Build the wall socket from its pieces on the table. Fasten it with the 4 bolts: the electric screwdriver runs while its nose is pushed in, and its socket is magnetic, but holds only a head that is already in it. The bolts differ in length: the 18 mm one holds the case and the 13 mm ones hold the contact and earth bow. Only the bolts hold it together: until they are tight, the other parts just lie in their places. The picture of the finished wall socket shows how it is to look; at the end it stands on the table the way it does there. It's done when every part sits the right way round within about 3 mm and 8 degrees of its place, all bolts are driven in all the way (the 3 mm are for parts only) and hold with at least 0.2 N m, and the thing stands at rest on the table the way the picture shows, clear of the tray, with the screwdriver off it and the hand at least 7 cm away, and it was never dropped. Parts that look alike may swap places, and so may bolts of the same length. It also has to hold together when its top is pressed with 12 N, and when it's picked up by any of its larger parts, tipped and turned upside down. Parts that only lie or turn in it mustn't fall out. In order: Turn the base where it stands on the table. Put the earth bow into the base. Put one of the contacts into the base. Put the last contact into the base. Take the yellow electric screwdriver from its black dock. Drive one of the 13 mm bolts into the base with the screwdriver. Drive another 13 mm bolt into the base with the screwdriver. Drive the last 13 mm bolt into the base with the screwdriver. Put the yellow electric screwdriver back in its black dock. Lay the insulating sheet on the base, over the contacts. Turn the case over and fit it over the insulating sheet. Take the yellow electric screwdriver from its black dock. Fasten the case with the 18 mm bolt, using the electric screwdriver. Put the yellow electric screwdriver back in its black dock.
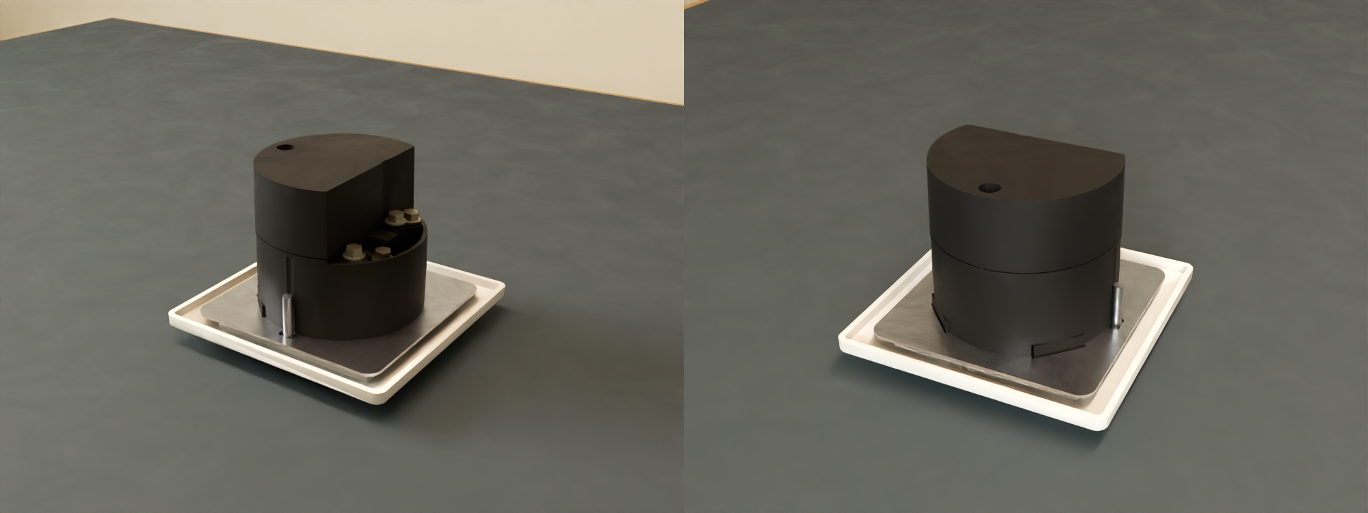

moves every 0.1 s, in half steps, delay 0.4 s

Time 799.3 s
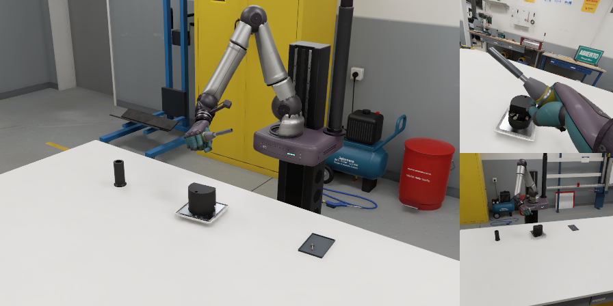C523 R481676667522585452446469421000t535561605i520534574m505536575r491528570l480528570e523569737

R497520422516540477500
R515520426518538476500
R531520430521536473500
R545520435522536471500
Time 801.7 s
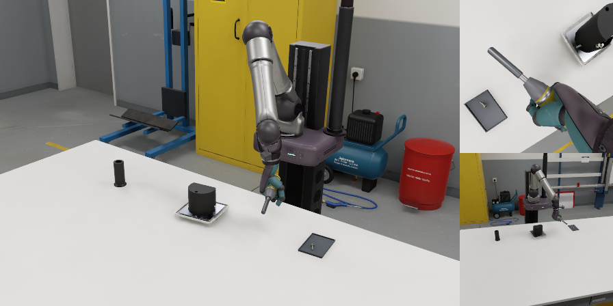C523 R551698623570569483432572510000t535561605i520534573m505536575r491528570l480528569e525577691

R601522513515502478500
R577528512512502484500
R554532510508502488500
R528530508506500494500l498513478
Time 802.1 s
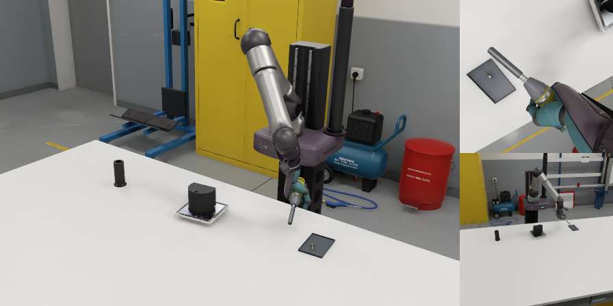C523 R573700624581558489445581521000t535561605i520534573m505536575r491528570l480527569e523582683

R513524504t499512493
R503514503
R501506501499500501500
Rt499512492
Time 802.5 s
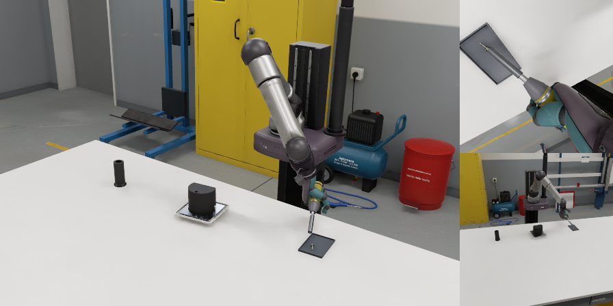C523 R587704626586550492454584528000t535561605i519534573m505536575r491528570l480527569e524588675

hold
Ri502510480r498511479
hold
hold
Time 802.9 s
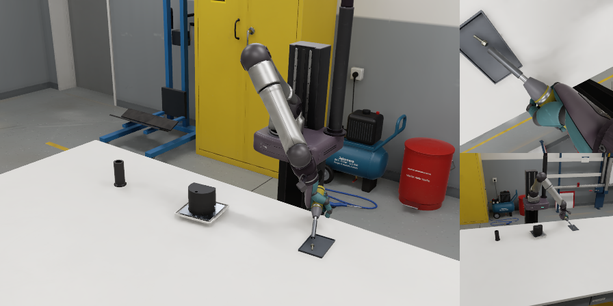C523 R589708626587548493456585529000t535561605i519534573m505536575r491528570l480528569e523591672

hold
Rr499511479
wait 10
Rl497513478
Rt498512493
Rm499507476
hold
hold
hold
hold
Rl498513478
Rm500507476
hold
hold
hold
hold
hold
hold
hold
Rt498512492r498511480
Rm500507476
hold
hold
hold
hold
hold
Rm501507476
hold
Rl497513478
hold
hold
hold
hold
Rm500507476
Rt498511493l498513478
hold
hold
Rr499511480
hold
hold
Rt499511494
hold
hold
hold
hold
hold
Rt498512492m499507476
hold
Rl497513478
hold
hold
hold
Rm500507476
hold
hold
Rl498513478
R499500501
R497504500
R497508497
R497512494
R497512494
R497510494
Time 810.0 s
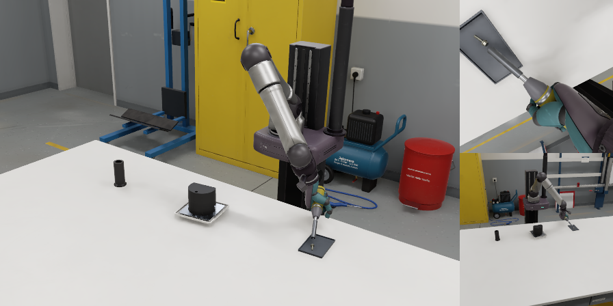C523 R589708626587548492455585529000t535562604i520534573m505536575r491528570l480528569e523591672

Rm501507476
hold
hold
hold
